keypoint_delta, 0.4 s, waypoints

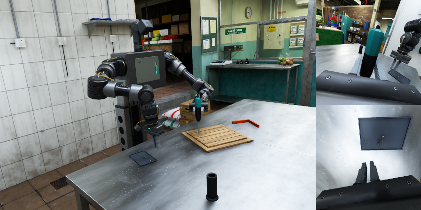R -41 513 1141, 12 99 6, -67 4 74, 10. L 200 389 1283, -19 1 -98, -98 0 19, 32. Base. Camera 588, -2 25 97, 100 7 0

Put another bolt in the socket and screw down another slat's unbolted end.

R485513480468503476478501493 L499509500532499495470499507 B500500500
